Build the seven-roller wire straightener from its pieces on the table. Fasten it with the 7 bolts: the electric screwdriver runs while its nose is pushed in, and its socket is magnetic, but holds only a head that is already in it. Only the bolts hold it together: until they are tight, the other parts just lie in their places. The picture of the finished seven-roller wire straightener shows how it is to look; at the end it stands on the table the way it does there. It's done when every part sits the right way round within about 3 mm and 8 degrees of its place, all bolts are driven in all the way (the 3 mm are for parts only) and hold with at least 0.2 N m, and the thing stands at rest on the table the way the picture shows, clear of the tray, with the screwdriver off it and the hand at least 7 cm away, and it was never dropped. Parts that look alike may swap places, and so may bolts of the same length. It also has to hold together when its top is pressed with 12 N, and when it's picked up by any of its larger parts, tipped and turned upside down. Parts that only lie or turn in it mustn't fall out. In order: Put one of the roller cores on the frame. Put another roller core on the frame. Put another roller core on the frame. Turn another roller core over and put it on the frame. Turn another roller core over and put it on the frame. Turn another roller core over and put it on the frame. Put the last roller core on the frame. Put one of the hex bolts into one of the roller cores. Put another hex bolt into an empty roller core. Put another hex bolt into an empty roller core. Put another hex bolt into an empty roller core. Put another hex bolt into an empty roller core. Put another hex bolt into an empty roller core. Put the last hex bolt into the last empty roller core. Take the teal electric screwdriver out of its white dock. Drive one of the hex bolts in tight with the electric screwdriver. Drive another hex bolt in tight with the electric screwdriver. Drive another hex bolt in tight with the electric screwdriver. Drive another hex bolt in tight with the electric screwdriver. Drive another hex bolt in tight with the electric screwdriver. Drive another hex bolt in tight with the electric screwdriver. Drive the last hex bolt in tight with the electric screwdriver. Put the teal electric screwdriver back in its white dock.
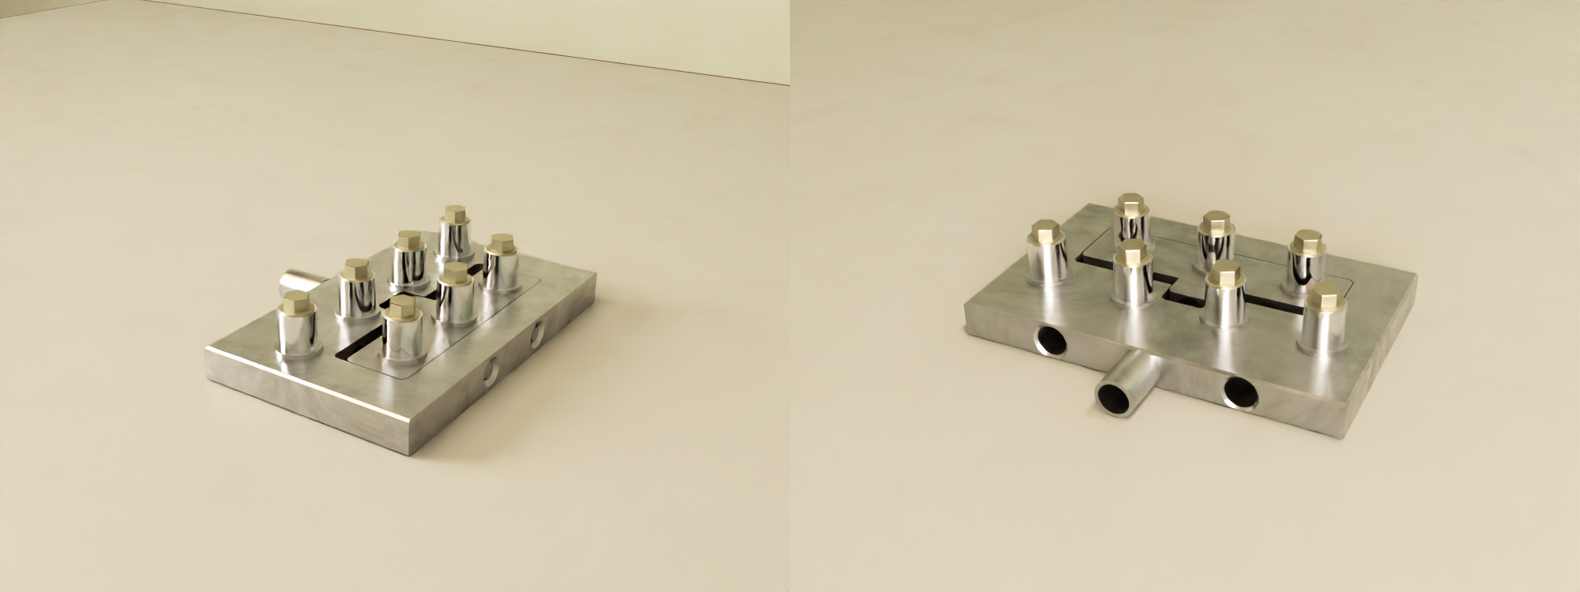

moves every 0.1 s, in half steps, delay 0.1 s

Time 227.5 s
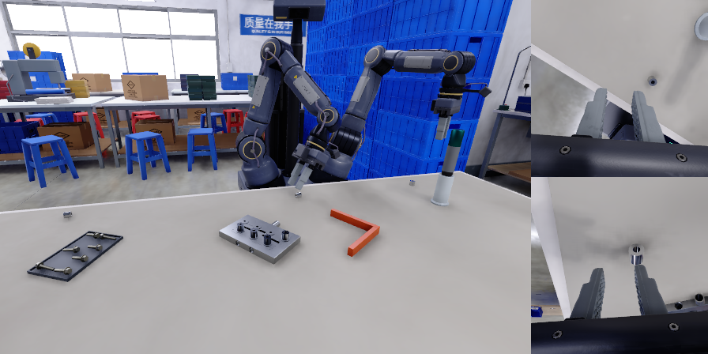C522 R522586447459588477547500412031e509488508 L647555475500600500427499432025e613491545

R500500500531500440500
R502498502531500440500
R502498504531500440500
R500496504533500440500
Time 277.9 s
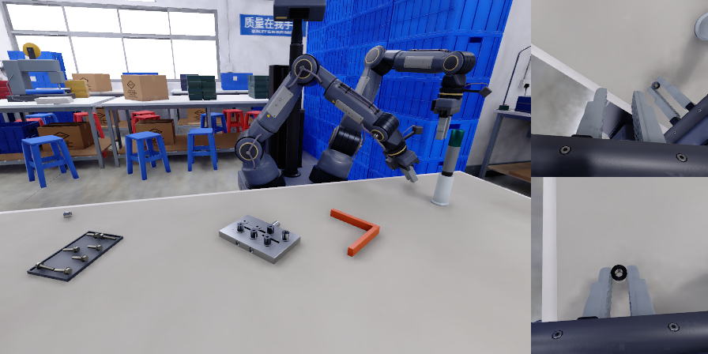C522 R627587467560580510517500401016e534501496 L647555475500600500427499432025e613491545

R470494467500548514500
R463496460502558518500
R459498456503564522500e531526579
R459498456505566522500
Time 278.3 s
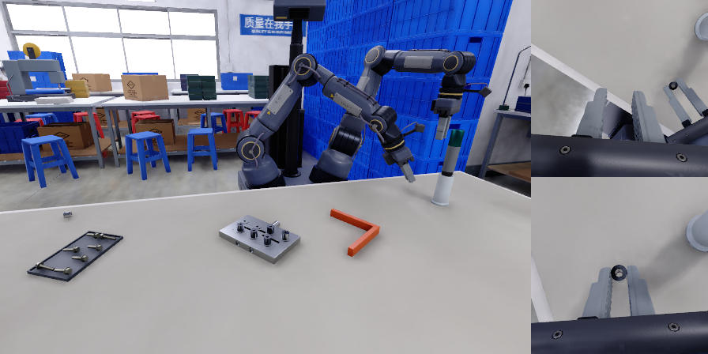C522 R621586461551586492485500401016e535501508 L647555475500600500427499432025e613491545

R457498457509568521500
R455500457512570521500
R453498459514570518500e540544517
R453498463514568516500
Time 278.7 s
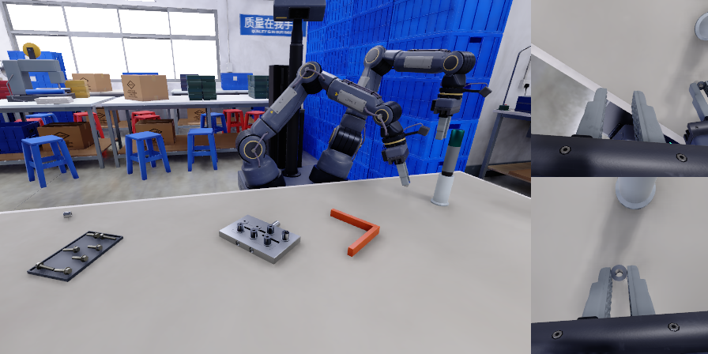C522 R612586452530593478441500419016e543508518 L647555475500600500427499432025e613491545

R454498465518568514500
R454498465522570514500
R458498469525566511500
R461500472529564509500
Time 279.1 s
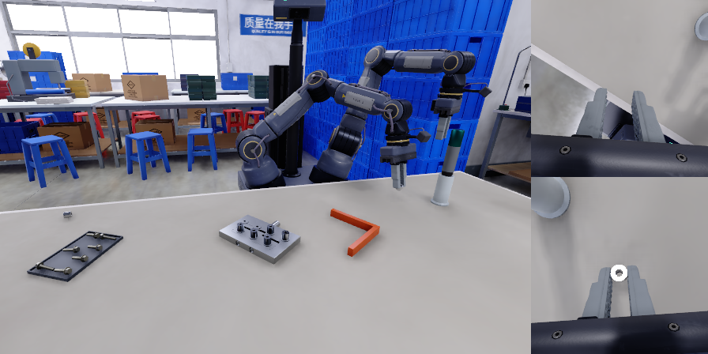C522 R603585444509598481409500458016e549515515 L647555475500600500427499432025e613491545

R465502476535560506500e514516426
R467502478543558503500
R472504481548552498500
R474504485552550494500
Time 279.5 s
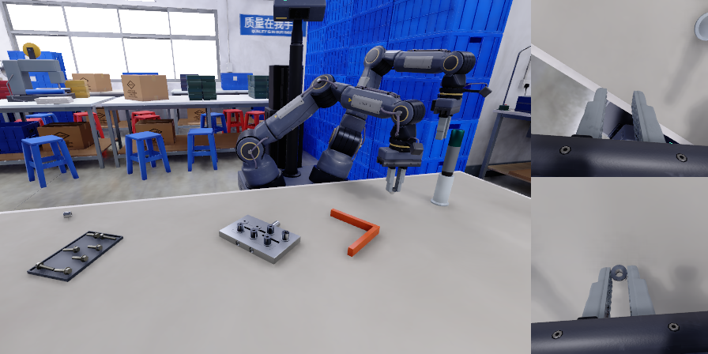C522 R596586439500600504400500501016e552518501 L647555475500600500427499432025e613491545

R479504488555546488500
R485504492556540483500e476508412
R487506493558536477500
R491508493556532475500
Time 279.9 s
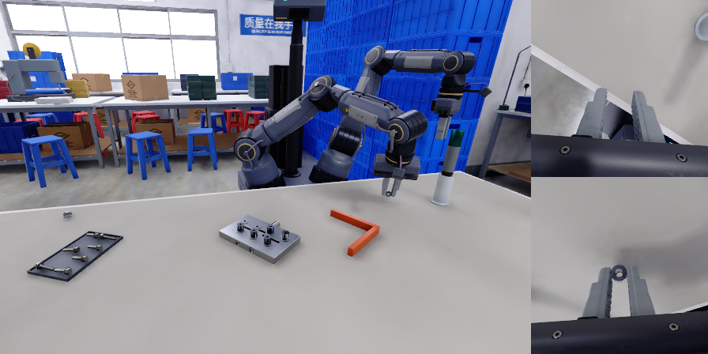C522 R591587436514591540406500534016e548519481 L647555475500600500427499432025e613491545

R493508493548524476500
R496508496538516479500
R498508498524512485500
R498508500515508490500
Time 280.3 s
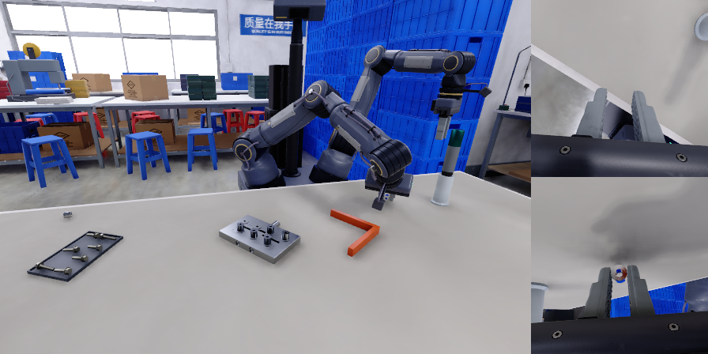C522 R590589435536568563414499550016e542522466 L647555475500600500427499432025e613491545

R498510502
R496510502
hold
hold
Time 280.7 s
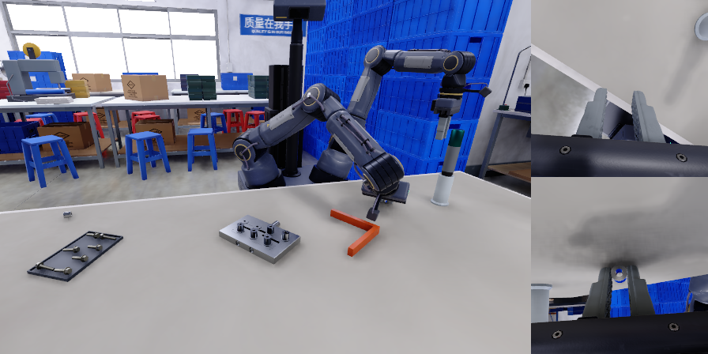C522 R590591435542562566415500553016e541523463 L647555475500600500427499432025e613491545

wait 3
R496502500500500500515
R496502500500500500507
hold
hold
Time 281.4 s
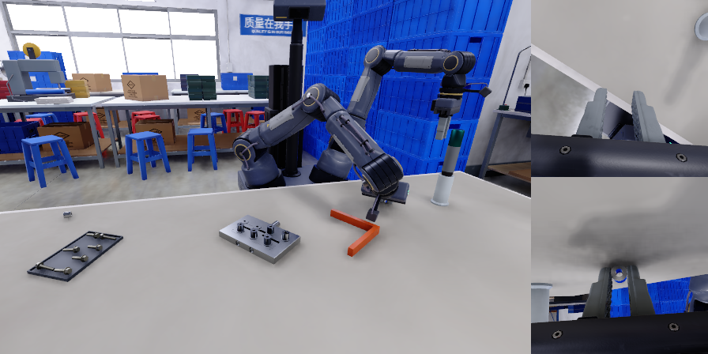C522 R590591435542561567416500554016e541523462 L647555475500600500427499432025e613491545

R498502502
hold
hold
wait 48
R500494502e505502505
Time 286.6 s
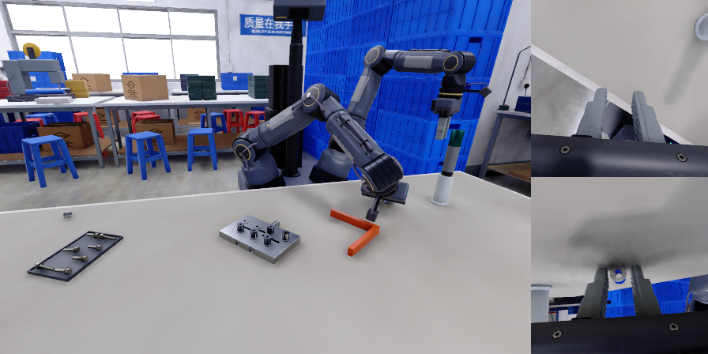C522 R590591435542562567415499553023e541523462 L647555475500600500427499432025e613491545

R498484502498500500507
R498468502
R496454502
R498444502498500502500e476472503
